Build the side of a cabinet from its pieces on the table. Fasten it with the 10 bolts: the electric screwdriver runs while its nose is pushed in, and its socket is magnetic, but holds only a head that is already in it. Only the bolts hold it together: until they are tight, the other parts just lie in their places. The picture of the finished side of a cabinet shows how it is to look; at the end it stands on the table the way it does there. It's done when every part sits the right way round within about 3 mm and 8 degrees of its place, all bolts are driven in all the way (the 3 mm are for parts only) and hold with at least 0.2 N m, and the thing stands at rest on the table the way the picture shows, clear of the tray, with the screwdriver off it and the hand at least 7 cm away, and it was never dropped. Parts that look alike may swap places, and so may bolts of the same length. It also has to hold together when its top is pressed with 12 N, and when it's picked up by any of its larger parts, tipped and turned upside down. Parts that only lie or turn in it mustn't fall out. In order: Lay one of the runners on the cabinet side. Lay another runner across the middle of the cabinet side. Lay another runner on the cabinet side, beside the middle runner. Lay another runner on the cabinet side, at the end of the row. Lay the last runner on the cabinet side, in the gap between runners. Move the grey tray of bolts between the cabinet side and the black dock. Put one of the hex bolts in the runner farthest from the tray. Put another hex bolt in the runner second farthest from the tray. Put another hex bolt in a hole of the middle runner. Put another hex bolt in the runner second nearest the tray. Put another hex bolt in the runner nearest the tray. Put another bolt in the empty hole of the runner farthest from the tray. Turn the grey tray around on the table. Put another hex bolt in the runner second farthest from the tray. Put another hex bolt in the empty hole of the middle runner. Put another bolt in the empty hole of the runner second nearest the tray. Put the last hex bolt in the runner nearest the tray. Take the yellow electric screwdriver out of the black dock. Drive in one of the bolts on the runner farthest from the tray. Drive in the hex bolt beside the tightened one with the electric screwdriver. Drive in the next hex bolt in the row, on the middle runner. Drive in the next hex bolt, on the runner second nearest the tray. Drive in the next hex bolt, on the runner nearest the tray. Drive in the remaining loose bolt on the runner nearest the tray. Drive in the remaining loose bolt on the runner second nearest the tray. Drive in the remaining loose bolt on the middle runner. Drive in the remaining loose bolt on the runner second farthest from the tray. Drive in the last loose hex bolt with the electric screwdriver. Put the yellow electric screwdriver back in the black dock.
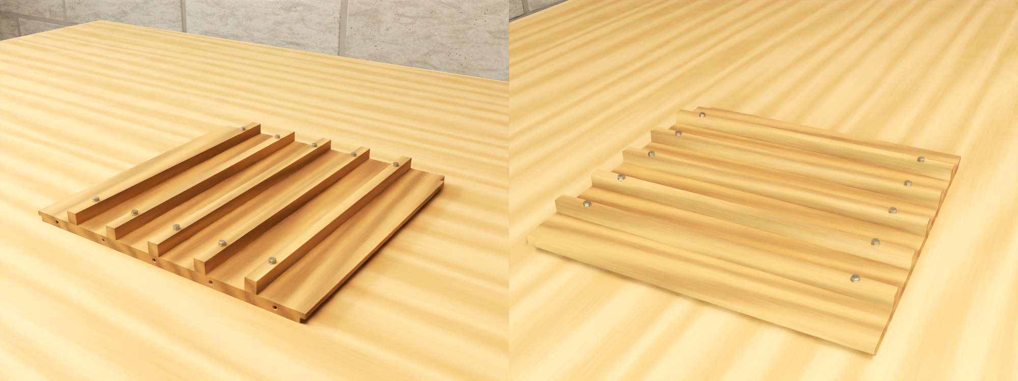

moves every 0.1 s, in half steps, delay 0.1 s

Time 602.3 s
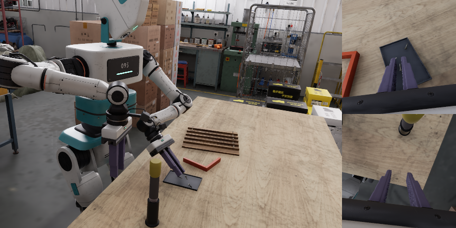C520 R466625452499600500477500403038e392545447 L524660512564564457444500417013e524611602

hold
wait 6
L500504498
L502508499
L502510499
L502510500
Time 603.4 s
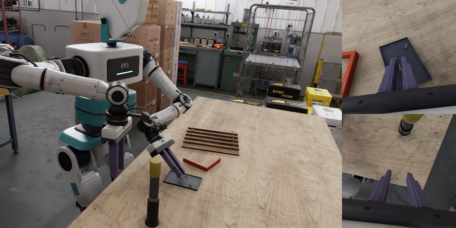C520 R466625452499600500477500403038e392545447 L525661512564564457444500417013e524611603

L500506500
L498504500
L500504498
L500504498
L500504500
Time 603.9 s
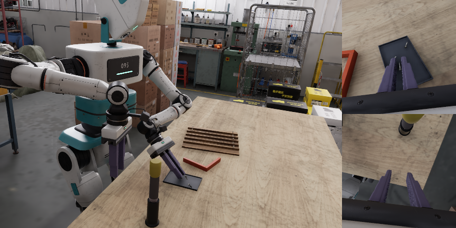C520 R466625452499600500477500403038e392545447 L525662512564564457444500417013e523612603

hold
L500504500
hold
L500506500
L500508502
L500500500
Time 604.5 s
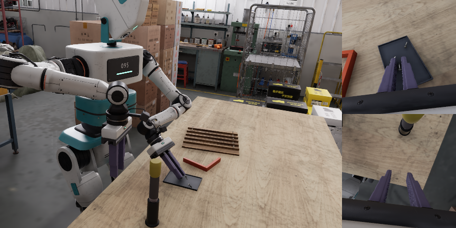C520 R466625452499600500477500403038e392545447 L525663512564563457444500417013e523612603

L500500502
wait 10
L500502500500500500487
hold
hold
hold
